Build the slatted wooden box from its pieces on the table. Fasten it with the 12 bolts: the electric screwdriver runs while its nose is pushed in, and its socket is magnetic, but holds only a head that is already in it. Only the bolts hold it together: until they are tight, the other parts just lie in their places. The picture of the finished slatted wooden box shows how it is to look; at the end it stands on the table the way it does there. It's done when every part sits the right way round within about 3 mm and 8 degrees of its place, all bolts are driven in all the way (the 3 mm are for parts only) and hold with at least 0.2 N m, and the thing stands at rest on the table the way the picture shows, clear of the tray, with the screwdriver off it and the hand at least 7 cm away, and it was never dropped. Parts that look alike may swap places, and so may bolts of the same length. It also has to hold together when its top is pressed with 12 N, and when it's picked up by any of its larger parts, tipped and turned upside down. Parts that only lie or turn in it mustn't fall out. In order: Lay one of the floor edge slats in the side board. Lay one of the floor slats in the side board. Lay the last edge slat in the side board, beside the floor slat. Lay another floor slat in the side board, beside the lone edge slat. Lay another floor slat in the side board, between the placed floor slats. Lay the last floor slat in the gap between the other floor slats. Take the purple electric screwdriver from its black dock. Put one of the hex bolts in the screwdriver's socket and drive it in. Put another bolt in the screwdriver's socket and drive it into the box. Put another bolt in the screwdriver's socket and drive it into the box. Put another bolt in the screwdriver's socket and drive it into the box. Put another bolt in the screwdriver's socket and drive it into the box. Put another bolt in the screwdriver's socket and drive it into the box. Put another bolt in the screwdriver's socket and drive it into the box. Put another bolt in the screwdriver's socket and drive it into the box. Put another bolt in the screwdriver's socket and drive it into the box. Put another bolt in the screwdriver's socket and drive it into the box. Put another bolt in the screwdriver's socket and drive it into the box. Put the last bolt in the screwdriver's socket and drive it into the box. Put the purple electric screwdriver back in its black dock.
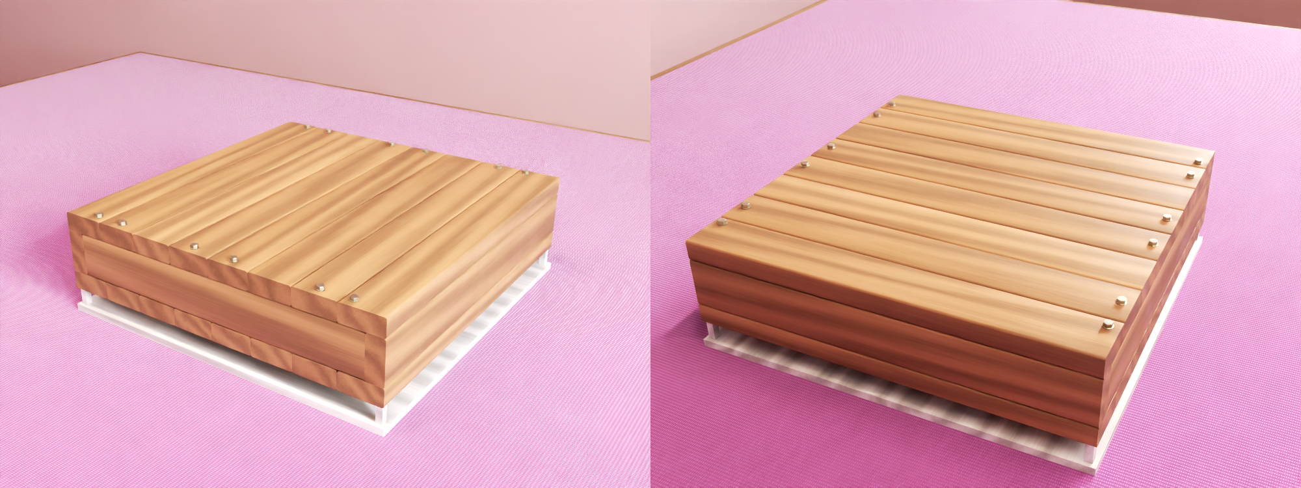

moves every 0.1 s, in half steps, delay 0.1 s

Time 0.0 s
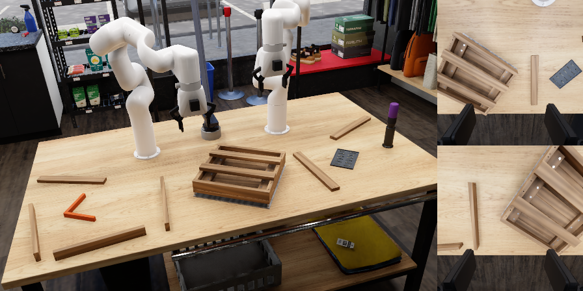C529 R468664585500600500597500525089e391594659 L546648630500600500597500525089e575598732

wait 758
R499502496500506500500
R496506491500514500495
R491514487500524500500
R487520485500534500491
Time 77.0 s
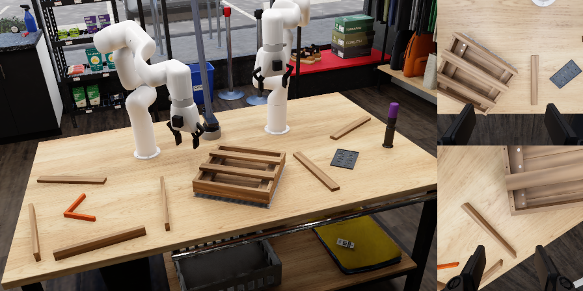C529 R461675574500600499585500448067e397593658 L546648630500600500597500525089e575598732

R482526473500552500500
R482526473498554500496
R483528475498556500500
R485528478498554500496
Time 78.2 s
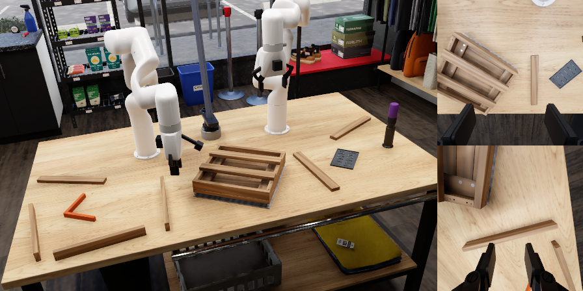C529 R450691558500600500484500401042e409594652 L546648630500600500597500525089e575598732

R481526475500554500500
R481526475500556500500
R481524475500556500500e532510485
R482524473498554500496
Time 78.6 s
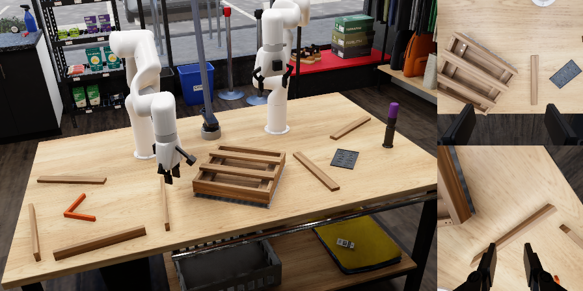C529 R446696554500600500451500413038e415596648 L546648630500600500597500525089e575598732

R484524473498552500500
R480528472500554500500
R481528475500554500500
R481530475500556500500
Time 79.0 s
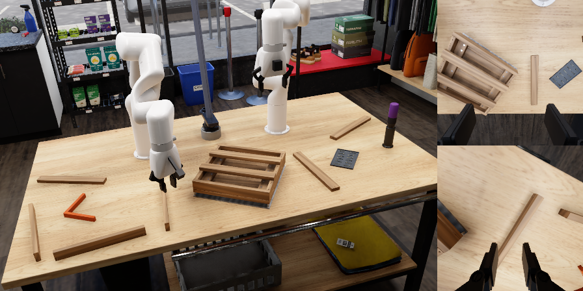C529 R442702547500600500418500442034e422598644 L546648630500600500597500525089e575598732

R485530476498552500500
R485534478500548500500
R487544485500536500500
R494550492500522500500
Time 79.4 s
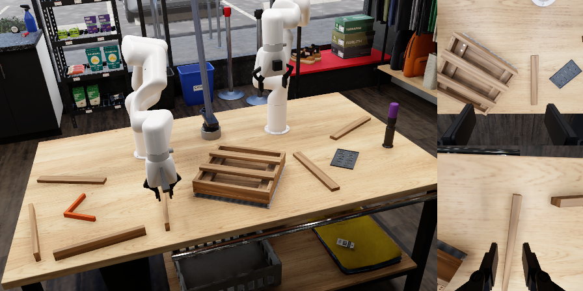C529 R439709543500600500403500476034e428602639 L546648630500600500597500525089e575598732

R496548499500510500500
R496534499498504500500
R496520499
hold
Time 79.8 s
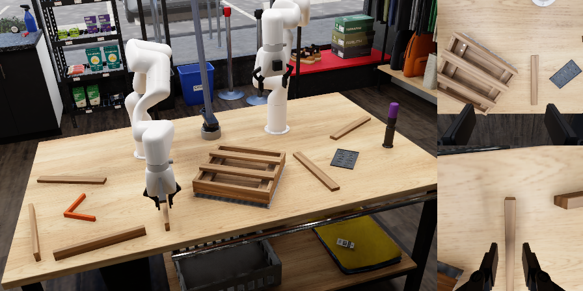C529 R438718542500600500402500483034e432606635 L546648630500600500597500525089e575598732

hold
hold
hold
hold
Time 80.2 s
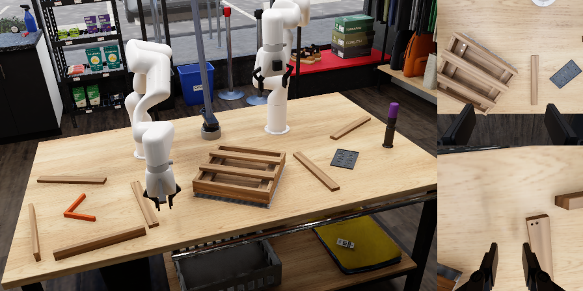C529 R438718542500600499402500483034e432606635 L546648630500600500597500525089e575598732

hold
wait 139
R500496500
R500484500
R496474501500498500505e497492514
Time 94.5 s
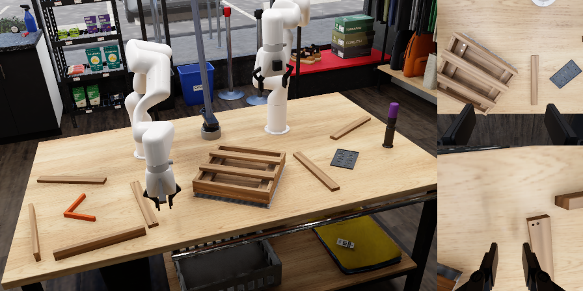C529 R438718542500600499402500482034e432606635 L546648630500600500597500525089e575598732

R487468503500496500500
R470476511502490500517
R447488516500480500500
R431508520500474500510
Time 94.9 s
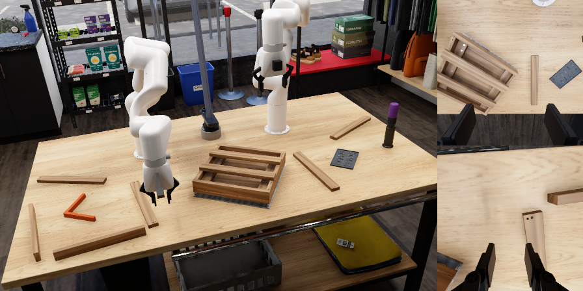C529 R435712543500600499402500479046e429603638 L546648630500600500597500525089e575598732

R431518520500474500500
R448524518500480500500
R470538511
R491546502
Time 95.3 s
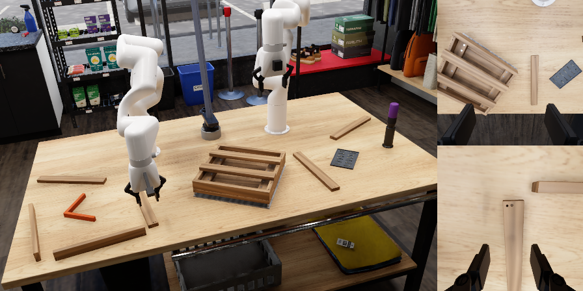C529 R422715547500600499407500462056e423601639 L546648630500600500597500525089e575598732

R502542499
R499528498500500502500
R500512498
hold
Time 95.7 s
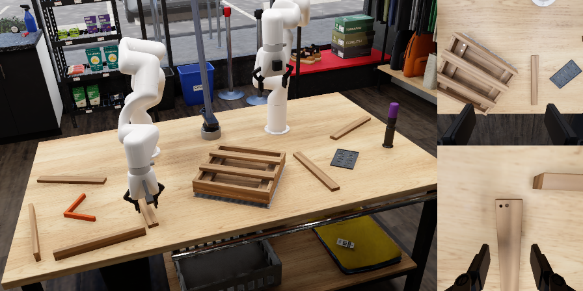C529 R420723547500600499408500461056e426603635 L546648630500600500597500525089e575598732

hold
R500500500
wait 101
R500502500500500498503
R500510502
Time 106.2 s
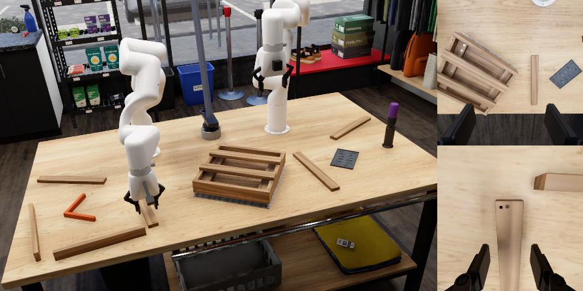C529 R421724547500600499408499461056e426604634 L546648630500600500597500525089e575598732

R499522504500500500492
R501530506
R497528503
R496516501
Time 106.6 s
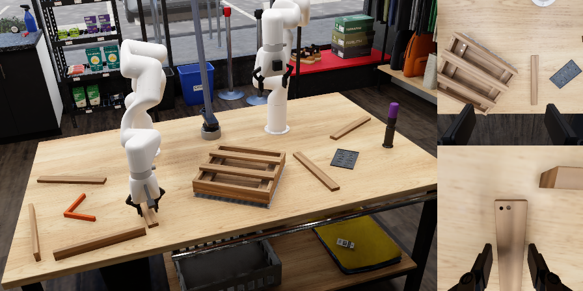C529 R421728548500600500408500461047e428605633 L546648630500600500597500525089e575598732

R500508500
R502502499
hold
hold
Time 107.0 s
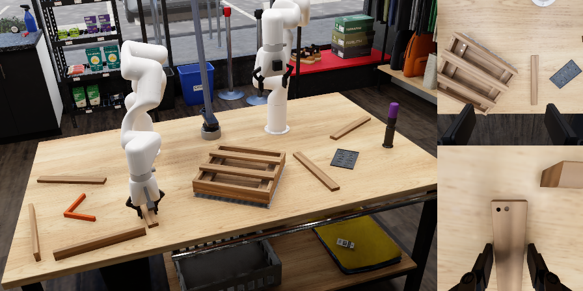C529 R420730548500600500408500461048e428606631 L546648630500600500597500525089e575598732

R500500500500500500460
R500500500500500500460
R500500500500500500460
R500500500500500500460
hold
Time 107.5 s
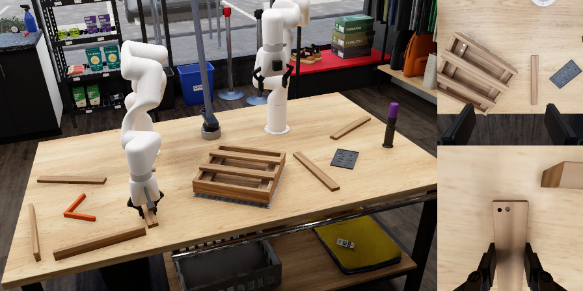C529 R421730548500600500408500461037e428606631 L546648630500600500597500525089e575598732

hold
hold
hold
hold
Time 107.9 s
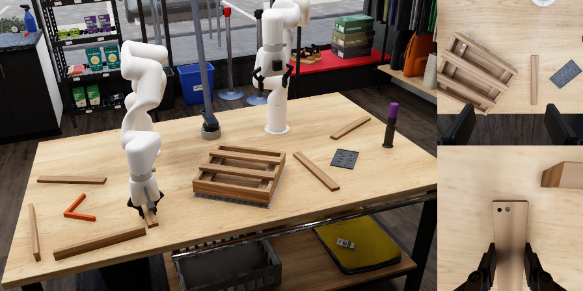C529 R421730548500600499408500461037e428606631 L546648630500600500597500525089e575598732

hold
hold
hold
hold
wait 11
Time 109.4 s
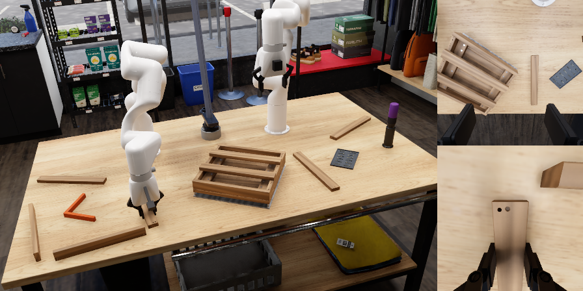C529 R420730548500600499408500461037e428606631 L546648630500600500597500525089e575598732

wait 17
R500496500 L498500500500498500500
R500484500 L497502495501492504500
R502470500 L492502490500484508497
R503454503503506497500 L488506483501472513500
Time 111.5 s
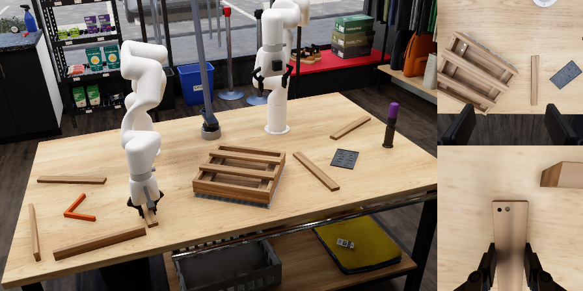C529 R420729548500600499408500461037e428605632 L546648630500600500596500526089e575598731

R506444510506512493500 L481506475500464516494
R507444512509524490500 L480510466502456519500
R518452517512536484500e480484522 L477510461502450523500
R522464520515544479500 L475512461504448524500
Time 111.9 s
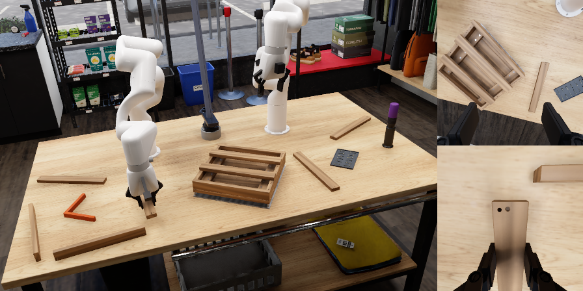C529 R422718549505600502405505470037e422601638 L542649625489599499586510550083e573597729

R525470523516548477500 L477508461504448526495
R525474523518548478500 L475508461506448526500
R529478526520548478500 L477508461508448527497
R527476525520548478500 L476508465510450525500
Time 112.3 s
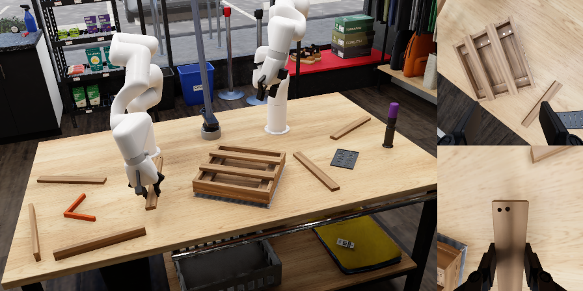C529 R427712554521597508402521504037e418598641 L537651616472596496559520578078e570595725

R524474527522546479500 L477506468512452526500
R523474524525544481500 L477508468514452528497
R525474525527542482500 L478512466516454529495
R525474525530542481500 L478508464518454527500
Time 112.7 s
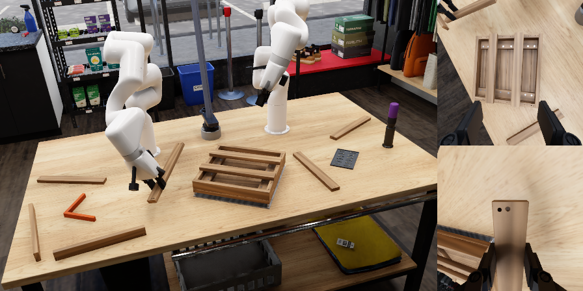C529 R432707559539591512414531540037e414597643 L532653609457590492523520595072e569594721

R523474524530542480500 L476506463520456528497
R523476524533540481500 L477504461521456530500
R523476522535538482500 L478506464523458530500
R521474522535536482500 L476508463526460529500
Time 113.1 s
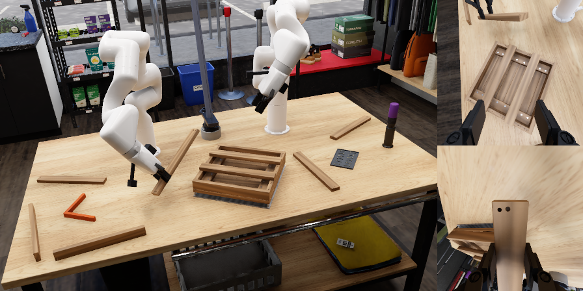C529 R437702564555582517436529571037e410596645 L527654601443582488487506599067e567593715

R523474524537536482500 L477508461526460529495
R525474525541536483500 L474512463529462532500
R527476525543532486500 L474510465529462532497
R525476525543530486500 L474512465532464530500
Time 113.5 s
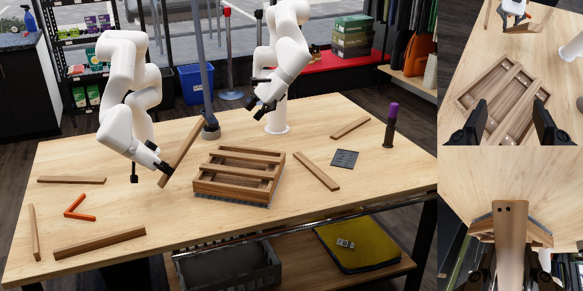C529 R442696569569569520460513591037e409595646 L522656594431571485461481590062e565593708

R523476524543530484500 L474510465534466531500
R523476524545528484500 L478512466535468533500
R524474527547526485500 L478510466535470533496
R524474527547522485500 L480508464535472533500
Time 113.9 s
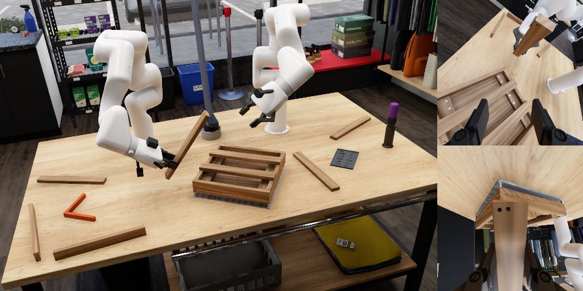C529 R447691574581555523482486597037e408595646 L517658586421558482448451570059e563593699

R522472526549522485500 L478508464537474534500
R523474524549518485500 L478506466539476532500
R523472524551518486500e513504489 L475506467541476533500
R523472524551514486500 L476506465541480535500
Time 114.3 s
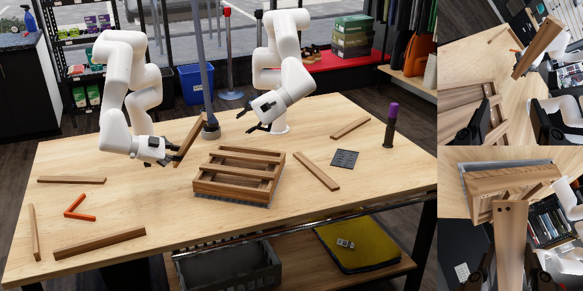C529 R452686579589537526494453588037e407595645 L512660579412544480452423542055e561594690

R521472524551512486500 L476508465541482535503
R520472526553510486500 L474514465541482533500
R523470524553508486500 L467508465536484531500
R523472524553506486500 L458514469527488523496
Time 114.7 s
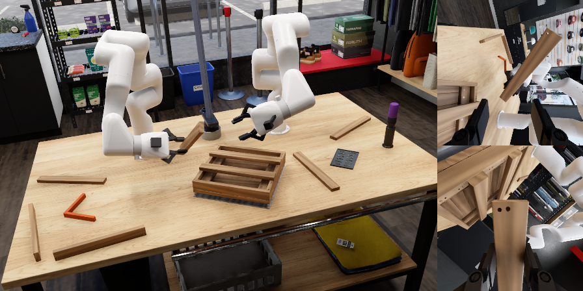C529 R457680584594519527496425566037e409596644 L507662572407528478469406510058e559597680

R521474522550502488500 L454512476515492514500
R521472522553502486500 L454508485507496506500
R523472524553500486500 L467508492503498503500
R523476522551500486500 L484502496
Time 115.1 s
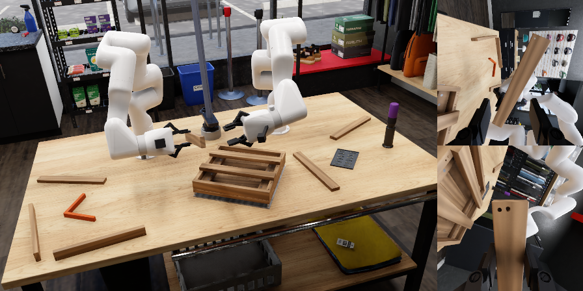C529 R462674589596500528491406532037e411597642 L498664566405520476480402495054e556600674

R528476521548498487500
R538478520535498490500
R543480517520500495500
R540488514509500498500
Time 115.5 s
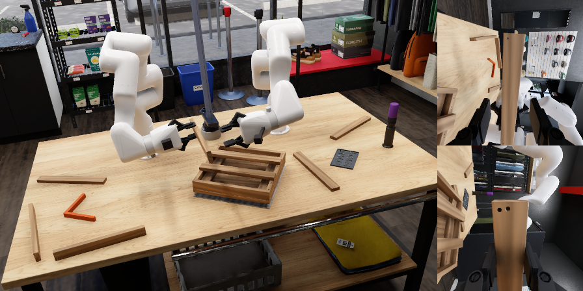C529 R468669594595483525483402499037e412597641 L496664566405520476481402494054e555600674

R531492510
R517496504
hold
hold
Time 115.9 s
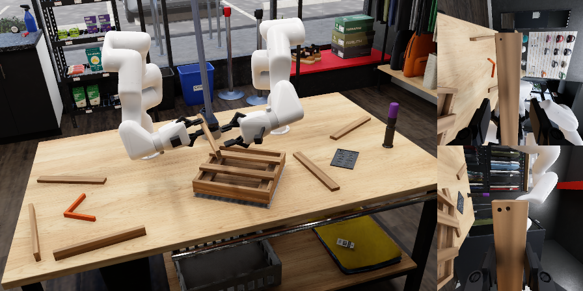C529 R474667596595481525482402495037e411596644 L496664566405520476481402494054e555600674

hold
hold
hold
hold
hold
hold
R500500500
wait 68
L499500498500500500503
L491502496
L481504493500500500494
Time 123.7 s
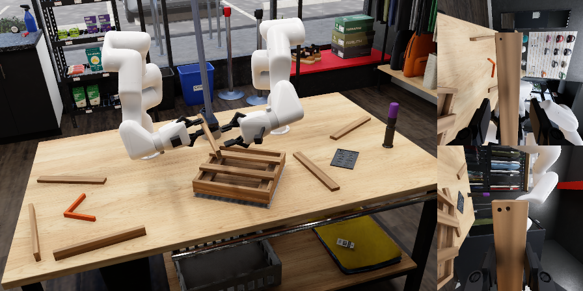C529 R474668596595481525482402495037e411596644 L496664566405520476481402494054e555600674

L473506493
L473506491500500500492
L477508492
L481506495
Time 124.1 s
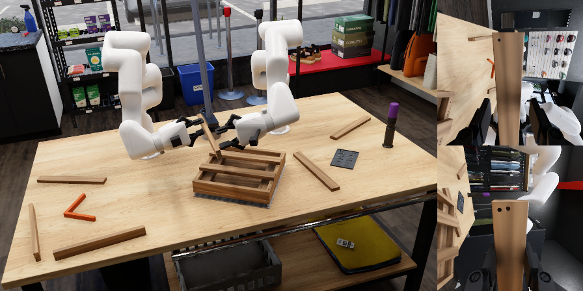C529 R474668596595481525482402495037e411596644 L491665564405520476481402494049e554602672

L486504497
hold
L499500498
hold
